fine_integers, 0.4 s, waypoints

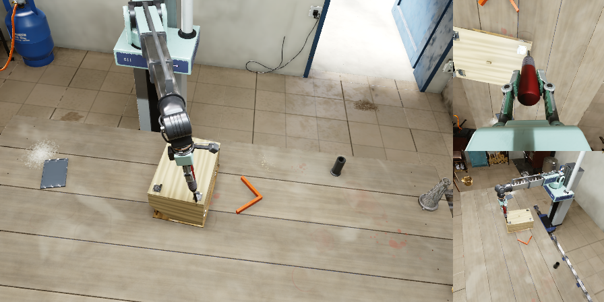R 809 324 339, -6 15 -99, 99 16 -3, 31. Base. Camera 1569 442 1339, -66 -1 -75, -10 99 8
80934,32382,33890,-19491,-22771,-1171,3127,0,0,0

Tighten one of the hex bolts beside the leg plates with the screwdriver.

80652,33157,34090,-21125,-21790,-816,2145,6,-70,-1
